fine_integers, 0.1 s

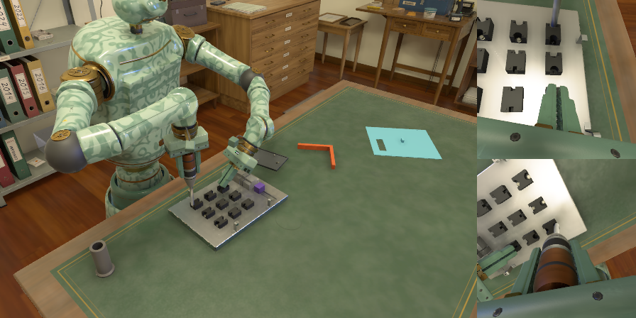R 422 -220 159, 0 0 -100, -57 -82 0, 38. L 463 -102 48, -34 -59 -73, -87 50 0, 4. Base. Camera 930 -903 775, -38 73 -57, 89 45 -1
42223,-22006,15906,29959,-9383,37,3770,46294,-10232,4754,12245,-21268,4847,358,0,0,0

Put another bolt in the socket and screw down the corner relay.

42141,-21983,15753,29953,-9384,65,2768,46295,-10232,4695,12249,-21279,4844,679,0,0,0
